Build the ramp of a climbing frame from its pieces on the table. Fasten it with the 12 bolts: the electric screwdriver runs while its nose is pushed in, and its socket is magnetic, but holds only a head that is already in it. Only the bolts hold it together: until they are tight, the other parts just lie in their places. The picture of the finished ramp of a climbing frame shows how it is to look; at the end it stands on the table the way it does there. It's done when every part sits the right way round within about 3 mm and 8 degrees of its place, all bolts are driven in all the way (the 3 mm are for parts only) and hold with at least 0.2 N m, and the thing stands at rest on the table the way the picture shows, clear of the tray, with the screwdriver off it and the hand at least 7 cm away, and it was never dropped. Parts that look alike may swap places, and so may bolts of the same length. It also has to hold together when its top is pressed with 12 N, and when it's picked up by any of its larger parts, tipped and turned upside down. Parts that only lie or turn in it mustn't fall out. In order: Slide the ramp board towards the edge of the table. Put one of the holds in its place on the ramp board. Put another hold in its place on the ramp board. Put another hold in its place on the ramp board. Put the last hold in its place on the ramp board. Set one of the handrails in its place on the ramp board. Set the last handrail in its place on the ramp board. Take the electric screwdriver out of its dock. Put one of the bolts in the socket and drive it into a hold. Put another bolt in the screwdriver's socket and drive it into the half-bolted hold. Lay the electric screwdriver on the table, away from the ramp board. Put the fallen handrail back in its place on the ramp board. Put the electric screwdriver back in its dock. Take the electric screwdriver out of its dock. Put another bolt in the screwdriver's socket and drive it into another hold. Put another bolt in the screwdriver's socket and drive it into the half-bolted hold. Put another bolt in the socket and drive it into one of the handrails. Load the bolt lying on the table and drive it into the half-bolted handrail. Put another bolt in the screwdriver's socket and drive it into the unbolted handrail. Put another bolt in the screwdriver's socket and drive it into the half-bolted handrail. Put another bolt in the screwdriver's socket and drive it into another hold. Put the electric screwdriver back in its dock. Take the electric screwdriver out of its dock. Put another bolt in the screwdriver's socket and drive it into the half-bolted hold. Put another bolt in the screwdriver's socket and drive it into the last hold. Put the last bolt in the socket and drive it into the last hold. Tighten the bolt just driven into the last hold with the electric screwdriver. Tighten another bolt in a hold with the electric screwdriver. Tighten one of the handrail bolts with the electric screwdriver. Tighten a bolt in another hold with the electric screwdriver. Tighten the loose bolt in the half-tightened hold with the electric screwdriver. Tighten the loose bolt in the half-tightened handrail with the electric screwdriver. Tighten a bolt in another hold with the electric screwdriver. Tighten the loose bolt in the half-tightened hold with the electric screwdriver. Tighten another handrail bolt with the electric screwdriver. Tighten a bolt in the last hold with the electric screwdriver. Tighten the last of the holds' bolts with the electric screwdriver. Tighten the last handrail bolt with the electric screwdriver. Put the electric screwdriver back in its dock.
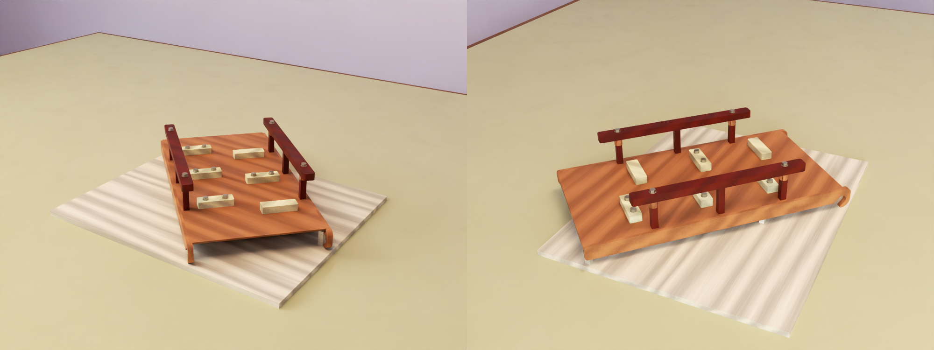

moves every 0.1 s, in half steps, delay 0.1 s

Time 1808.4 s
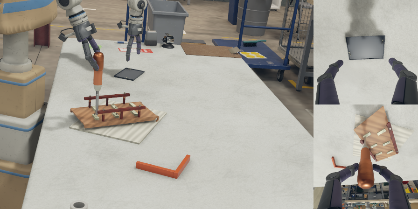C521 R462625666544590496514498599029t500477645i500522645e404543627 L488657818500600500532500595114t500566646i500435646e457567856

R496502501
R496502501
R496502501
hold
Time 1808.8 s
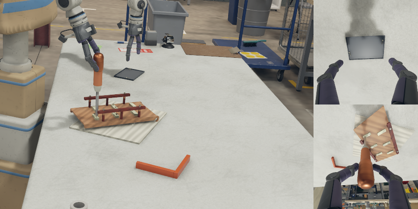C521 R462626666544590496514498599029t500477645i500522645e404544627 L488657818500600500532500595114t500566646i500435646e457567856

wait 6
R498496498
hold
R498498500
R496500501
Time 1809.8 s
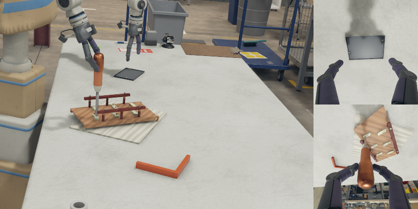C521 R462626666544590496514498599029t500477645i500522645e404544627 L488657818500600500532500595114t500566646i500435646e457567855

hold
hold
hold
hold
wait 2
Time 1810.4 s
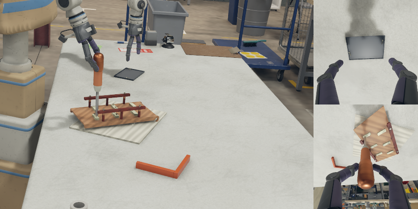C521 R462626666544590496514498599029t500477645i500522645e404544627 L488657818500600500532500595114t500566646i500435646e457567855

hold
hold
hold
hold
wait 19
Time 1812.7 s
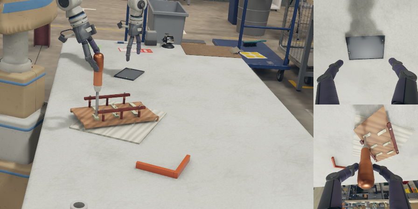C521 R462626666544590496514498599029t500477645i500522645e404544627 L488657818500600500532500595114t500566646i500435646e457567855

hold
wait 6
R498496498
R498492498
R500492500
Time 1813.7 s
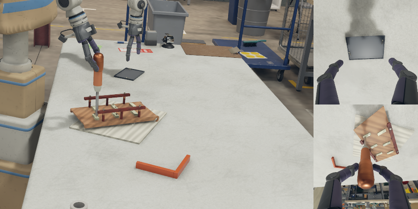C521 R462626666544590496514498599029t500477645i500522645e404544627 L488657818500600500532500595114t500566646i500435646e457567855

hold
hold
hold
R496496501
R496498501
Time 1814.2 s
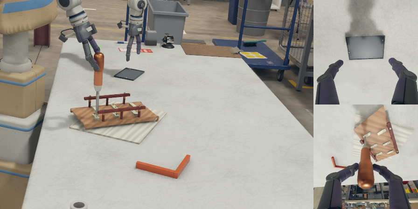C521 R462626666544590496514498599029t500477645i500522645e404544627 L488657818500600500532500595114t500566646i500435646e457567856

R496500499
hold
hold
R498496500
hold
